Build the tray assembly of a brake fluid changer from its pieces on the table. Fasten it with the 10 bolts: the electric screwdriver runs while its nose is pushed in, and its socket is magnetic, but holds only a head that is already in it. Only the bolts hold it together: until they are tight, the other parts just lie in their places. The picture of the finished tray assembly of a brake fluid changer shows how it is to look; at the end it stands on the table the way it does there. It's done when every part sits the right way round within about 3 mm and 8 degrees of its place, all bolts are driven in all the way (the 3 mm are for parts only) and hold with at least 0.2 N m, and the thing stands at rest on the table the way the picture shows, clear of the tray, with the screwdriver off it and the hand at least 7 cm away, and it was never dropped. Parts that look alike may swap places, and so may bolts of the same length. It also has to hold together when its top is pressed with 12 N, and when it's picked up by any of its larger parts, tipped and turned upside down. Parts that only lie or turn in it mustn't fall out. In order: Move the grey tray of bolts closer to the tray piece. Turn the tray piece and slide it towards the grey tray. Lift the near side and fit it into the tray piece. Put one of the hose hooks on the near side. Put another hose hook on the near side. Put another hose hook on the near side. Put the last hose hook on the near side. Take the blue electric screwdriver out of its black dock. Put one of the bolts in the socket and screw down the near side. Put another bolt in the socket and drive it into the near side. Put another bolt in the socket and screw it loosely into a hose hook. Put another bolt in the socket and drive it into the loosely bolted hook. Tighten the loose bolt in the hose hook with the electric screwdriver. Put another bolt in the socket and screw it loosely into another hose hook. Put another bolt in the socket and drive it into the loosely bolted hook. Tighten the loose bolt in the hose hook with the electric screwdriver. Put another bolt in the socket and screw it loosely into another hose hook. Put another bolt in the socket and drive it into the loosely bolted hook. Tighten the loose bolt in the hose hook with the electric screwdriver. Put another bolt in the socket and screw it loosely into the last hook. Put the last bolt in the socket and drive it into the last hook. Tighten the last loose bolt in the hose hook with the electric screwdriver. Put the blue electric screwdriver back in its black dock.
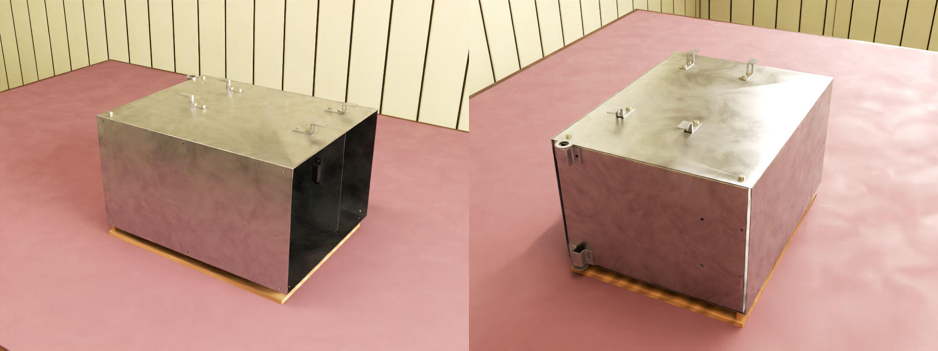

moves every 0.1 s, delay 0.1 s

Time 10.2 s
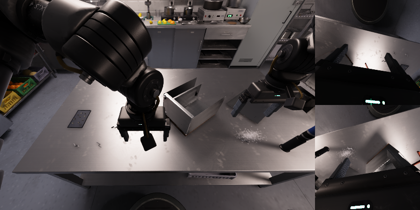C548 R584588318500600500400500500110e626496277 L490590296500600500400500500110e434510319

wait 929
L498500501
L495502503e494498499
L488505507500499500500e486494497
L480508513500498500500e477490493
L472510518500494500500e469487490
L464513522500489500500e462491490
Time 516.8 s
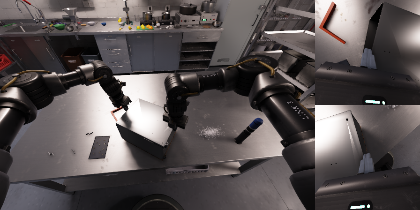C548 R523642337509599509588496452000e572554330 L453643372517598513588491453000e398563322

R494501503504500501500 L510502500
R494501503504500501500 L510502500502501496500
R494501503 L510500499502501497500
R494501502503500502500 L509500499
R493501501502500503500 L508498498501501498500
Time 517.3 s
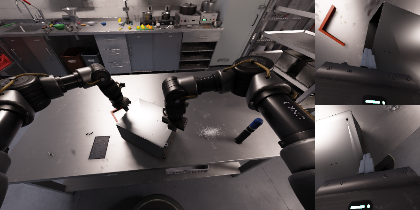C548 R522643337512598513587496451000e570555330 L453644372519597518588491453000e395565321

R492500501
R491499502 L507497498501501499500
R491500501502500503500
R490500502 L506498498
hold
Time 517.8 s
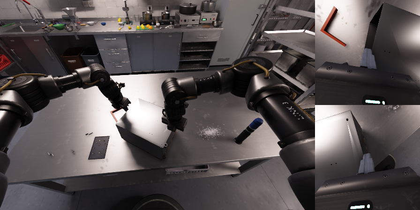C548 R522644336511598514587498451000e570555330 L452644371518597519588493453000e394565320

R491500502501499502500 L506500498
R491501502 L506501498
R491502502 L506502498
R491503502 L506502498
R492504502 L507502498
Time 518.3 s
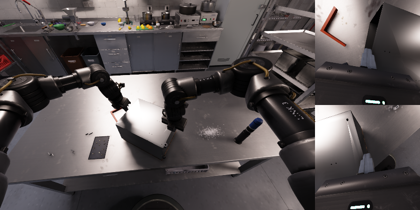C548 R522644337511598514587497452000e569555330 L452644372518596519588493453000e394565321

hold
hold
hold
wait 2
Re501510500 L506501497e500524496
R492501501 L505500498
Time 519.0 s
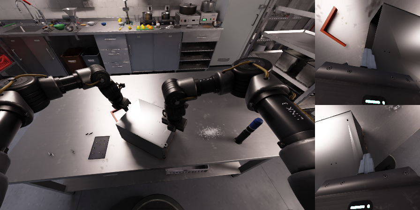C548 R522644337511598515587497452000e569556330 L452644372518596519588493453000e394565321

R494501500 L504500499
R495501500 L503500500
R496501499 L502500500
hold
L501500500
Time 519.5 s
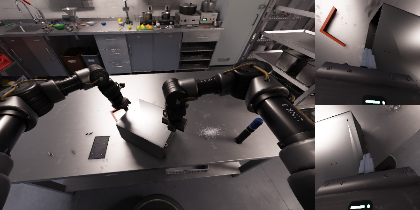C548 R522644337510598515587499451000e571558330 L452644372519596519587492452000e394570320

R496501499 L501500500500500499500
hold
hold
L501501499500500499500
hold
hold
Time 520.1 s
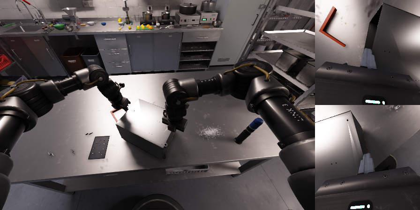C548 R522644336510598516587499451000e571558330 L452644372520596519587491452000e393571319

hold
L499501500
L497501501
R497501498e500497500 L494500503
R498501498e500494500 L492497504
R501501497e502492500 L492491504
R505499495e504490500 L493484503e496485501
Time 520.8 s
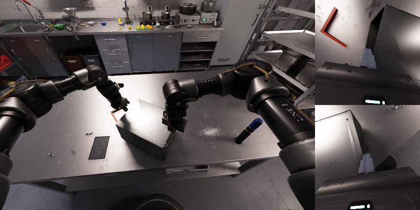C548 R522646336509598516588499452000e571557330 L450645373520596519587491452000e392570319

R508493495e505482500 L494478503
R508486496e504474499 L496475503
R506480498e502467498 L497478502e498480502
R505478497e501467497 L497485501
R503478498e501469497
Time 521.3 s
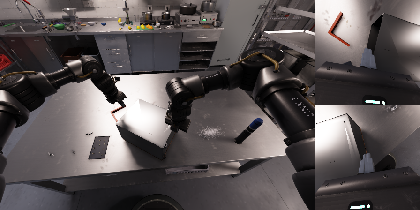C548 R525638334509598516588500452000e572543329 L447633374520596519587491452000e391559319

R502486498 L499498500
R501493499e500489498
hold
hold
hold
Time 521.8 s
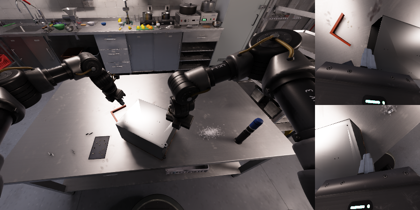C548 R526634334509598516588500452000e572537328 L447632375520596519587491452000e391559319

hold
R500500500
hold
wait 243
L498500499500500500514
L493501498
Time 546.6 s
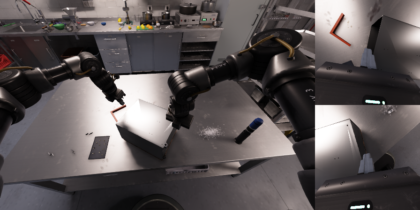C548 R526634334509598515588500452000e572537328 L447632375520596519587491452000e391559319

L486503496
L474506493499501501500
L464510490499503502500
L457515487499505503500
L455519486498506504500
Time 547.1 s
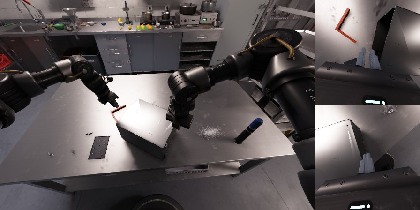C548 R526634334509598515588500452000e572537328 L435635372519597517586492450014e384560315

L454521486497507505500e480502485
L454522487497508505500
L455523488497508505500
L456525488497509506500
L456525488497509506500
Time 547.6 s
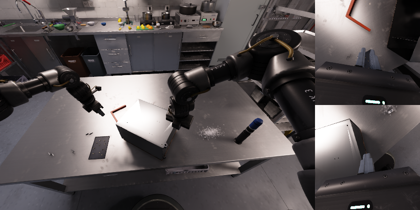C548 R526634334509598515588500452000e572538328 L410648365512599510578497438014e373564307

L456526487496509506500
L457527487496509505500
L458528488497509505500
L459529489497508505500
L461530489497507504500
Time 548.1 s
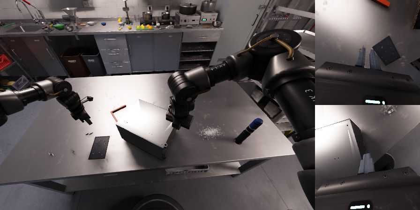C548 R526634334509598515588500452000e572538328 L390661359505600503569499427014e370567304

L466530490498505503500
L471529491498504502500
L479524494499502502500
L487517497
L493511498
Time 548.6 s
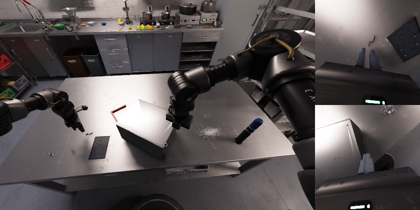C548 R526634334509598515588500452000e573538328 L376675355501600499563499423014e371574303

L496505499
L498503499
hold
hold
L500500500
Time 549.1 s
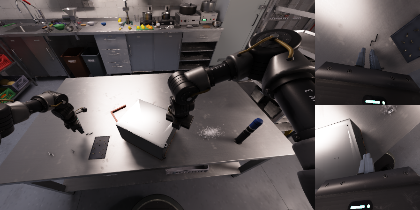C548 R526634334509598515588500452000e572538328 L374677354501600500563499423014e371576303

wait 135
L501501499
L502505499500501500500
L503510498
L504515498500501500500
L505517498500501500500
L504516498
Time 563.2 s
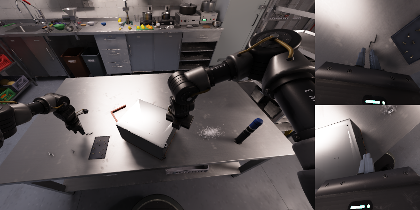C548 R526634334509598515588500452000e572538328 L375682354501600500562499422014e373579303

L502513499
L500510499
L500507499
hold
hold
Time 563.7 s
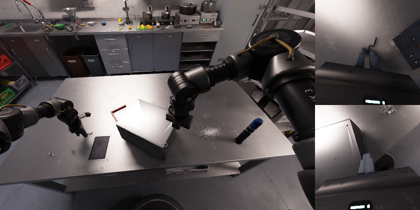C548 R526634334509598515588500452000e572538328 L376688353501600499562499422014e375582303

L501499500500500500486
hold
L500500500
hold
hold
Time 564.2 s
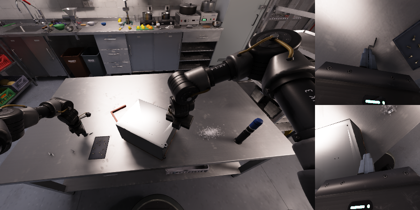C548 R526634334509598515588500452000e572538328 L376687353501600499562499422000e375582304

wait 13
R500499500500500500526 L501498500
R500497501500501501500e500494499 L503493500
R499495502501503502500 L506485501501499500500
R499493503502505503500e502487497 L511476501501496499500
R498491503502508505500 L517468501501491498500
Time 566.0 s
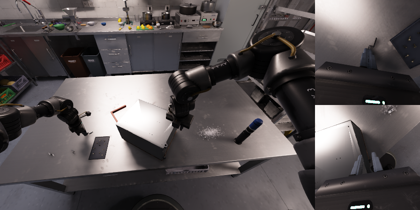C548 R525633334507598516586502448026e573535328 L378683353501600500564499423000e372579302

R497488505503512507500 L524462502502485496500
R495487506503515510500 L530460503502478494500
R495488507504518512500 L534462505502472492500
R495489508504520513500e519497496 L536465505502467490500e490489493
R495490508504521514500 L538467505502463488500
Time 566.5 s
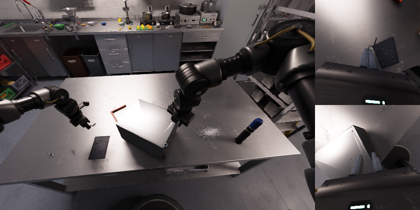C548 R523626338495597522567519428026e580532326 L393663355511599507589494454000e365571298

R494491507503522515500 L539469504501461487500
R494491507502522516500 L539471503499460486500
R495492508501522516500e524513497 L538474504498461485500
R495493508501521517500 L537476504497462484500
R494494507500521517500 L536478504496463483500
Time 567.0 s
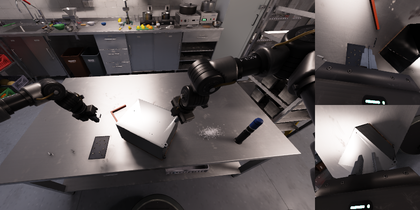C548 R520622342479593530527535410026e591536324 L412649357526595518594471519000e362571295

R494493507499521518500 L536479504494463482500
R494492507498521518500 L535479504493463481500
R494493507498520518500 L536480504492463480500
R494493507497519519500 L536480505491464479500
R494494507496519519500 L536481504490465478500
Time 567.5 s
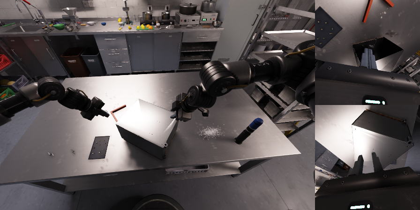C548 R517618345465586537487535407026e600541322 L429639359540588527555453569000e362573294

R494494508495518519500 L536480504489466478500e504507502
R494494508494518520500 L537481504487467477500
R494493508494518520500e518517492 L537481504486468477500
R494494507493517520500 L538482504485469476500
R493494508492516520500 L538481505485470476500
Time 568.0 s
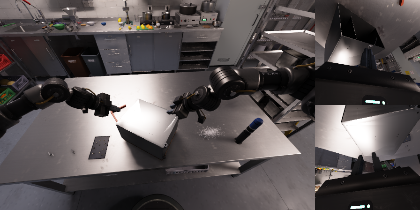C548 R514615349450575543448515416026e609550319 L447629361553577537489463592000e364578295

R492495508492515521500 L539481504484471475500
R492495509491515521500 L542480504483472474500
R492496509491514521500 L544480504482474473500
R491496510490513520500e509520492 L546480504482476473500
R490498509491512519500 L547482504482478475500
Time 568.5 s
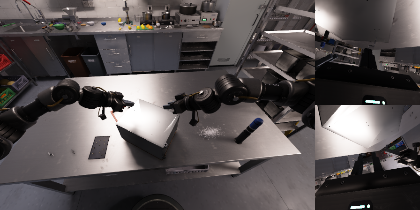C548 R510613353437562547429480433026e616561315 L468620363564563545438507578000e372586299

R490497509492510517500 L547483504484481477500
R491500508493508514500 L547487503487485481500e529517518
R492499508494506512500 L544489504490489485500
R493500507496504509500 L538492504493493490500
R495500505498503505500 L530494503496496494500
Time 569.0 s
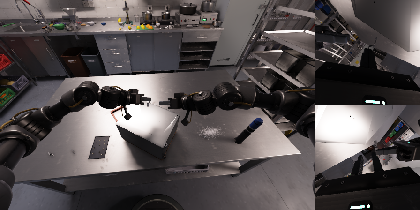C548 R505612358430551550429452449026e617571312 L493612365570551549429548552000e389594308

R496501502499501502500 L521498501499498498500
R497500501 L514500500
R498500501 L507500500
L504500500
R499501500 L502500501
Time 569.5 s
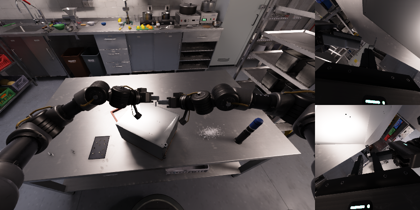C548 R504613359429550550429450450026e616573313 L500612366570550550429550550000e395595311

hold
hold
L500500499
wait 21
R499500501
R497502502
R493505504e493501504
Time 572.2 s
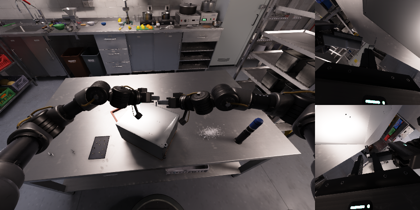C548 R503613359429550550429450450026e615573313 L500612366570550550429550550000e395595311

R491508505
R491508506
R491507505
R493504505
R496502503
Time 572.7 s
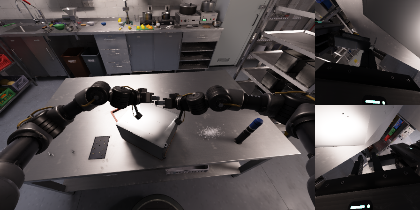C548 R500617362429550550429450450026e611575315 L500612366570550550429550550000e395596311

R498501501
hold
hold
R500500500500500500474
hold
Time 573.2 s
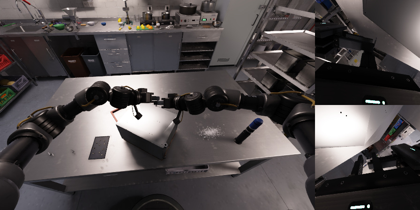C548 R498617363429550550429450450025e610576315 L500612366570550550429550550000e395596311

hold
hold
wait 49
L500500500500500500514
hold
hold
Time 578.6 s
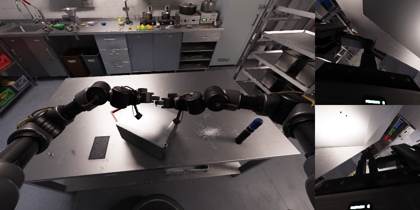C548 R498617363429550550429450450009e610576315 L500612366570550550429550550008e395596311

hold
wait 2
L499499499
L495497497
R501499499 L489495493
R502499497502498497500 L480494488
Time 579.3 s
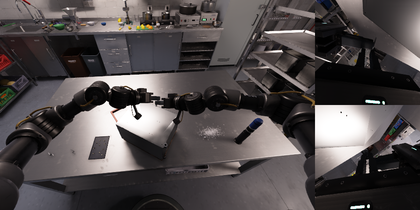C548 R498617363429550550429450450009e610576315 L498611365570550550429550550014e393595310

R504499495505495493500 L471496483500501501500
R506500492510490487500 L460501481501502504500
R506501490515485481500 L454507479502504507500
R506502490519480475500e494472508 L450513479503506511500
R505505491520477473500 L449517479504508514500
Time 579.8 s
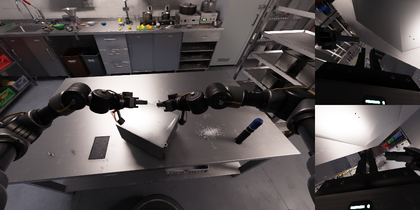C548 R501618359433558547433481428009e610569317 L479613356568555548427542554014e376591300

R504506492519474472500 L448520480504510517500
R503507492518473473500 L448522481504512519500
R503506493518472473500 L448522482504514520500
R504507493518471474500e481472510 L447523481504516521500
R503506494517469474500 L447523481503517522500e479480483
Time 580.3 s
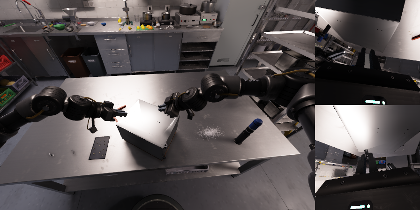C548 R503621355444573539477532408009e603555322 L452624346557572540432513572014e360583288

R502506494516468475500 L448524482503519523500
R502505495515467476500 L448523483502520522500
R503509493513466477500 L449527481501521522500
R502507495512464477500 L449526481500522521500
R502507495512463477500 L449526481499523521500
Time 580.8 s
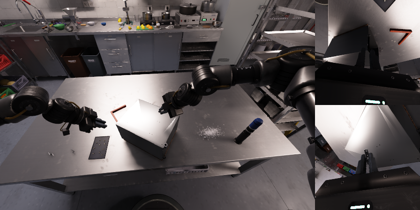C548 R504624352455584531540549423009e595546325 L428635338540587528458491590014e354577281

R502507494510462479500 L450527481498522519500e493491491
R502507494509462480500 L450527482498522518500e493488493
R503506495508462481500e474481502 L450529482497522517500
R503507495506461482500 L451530482496521516500
R502506496505460483500 L452531483495520514500
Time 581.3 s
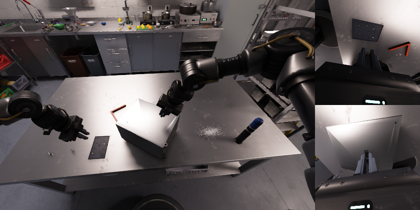C548 R505627350471593520591534477009e582537327 L403649328519597513500487599014e350572276

R502508495503460484500 L454532484495518512500e498499495
R502508495502459485500 L456533484495516510500
R502508495501459486500 L460534486496514508500
R502508495500459487500e470490498 L467535487497510506500
R502508495499460488500 L474532491498506504500
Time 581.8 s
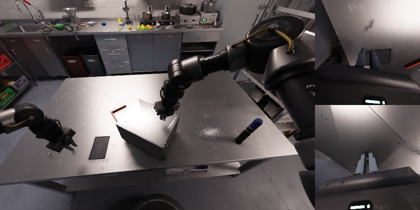C548 R506632347486599509589508546009e569532327 L381667321503600502530498596014e349573273

R502510496498462489500 L483526494
R502510497497466491500 L490518497500501501500
R502510497497475494500 L495511498
R502508498498484496500 L498506499
R501505498 L500503499
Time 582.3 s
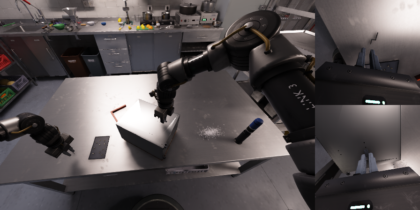C548 R507637345500600500549500587009e554530326 L374677318501600500533500594014e350577271

R501503499
R500501500500500500500e504506502
L500500500
hold
hold
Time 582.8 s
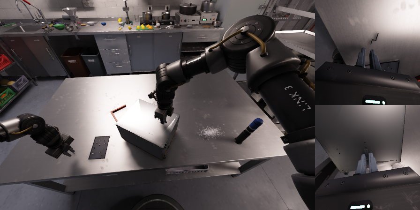C548 R507637345500600500548500588009e554531327 L374677318500600500533500594014e349578271

R500500499
hold
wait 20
R500500500
R498501501
R496502503
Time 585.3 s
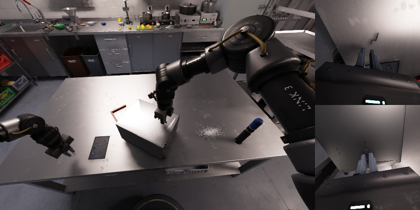C548 R507637345500600500548500588009e554531327 L374677318501600500533499594014e349578271

R493503505500499500500
R491504505
R491505505
R493505504
R496504502
